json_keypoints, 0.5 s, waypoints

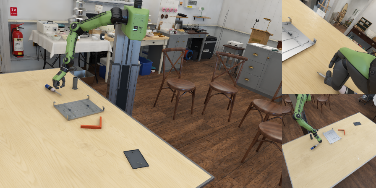R 205 -582 822, 4 5 -100, 59 -81 -2, 3, tips 18 34 106, 18 60 108, 6 44 74, -10 40 66. Base. Camera 2055 -624 1657, -85 33 -40, 29 94 15
{"arm": {"points": [199.7, -588.3, 942.0, 197.8, -572.8, 822.5, 211.3, -591.5, 822.1], "thumb": [17.7, 33.8, 105.9], "index": [18.4, 60.1, 107.7], "middle": [5.8, 43.5, 73.9], "ring": [-9.9, 40.2, 66.1]}, "base": [0.0, 0.0, 0.000]}

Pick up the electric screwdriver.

{"arm": {"points": [199.6, -588.2, 942.0, 173.3, -539.2, 823.1, 235.8, -625.1, 821.4], "thumb": [17.2, -7.0, 125.0], "index": [19.9, 103.0, 125.2], "middle": [4.7, 97.1, 125.6], "ring": [-10.0, 40.2, 65.6]}}
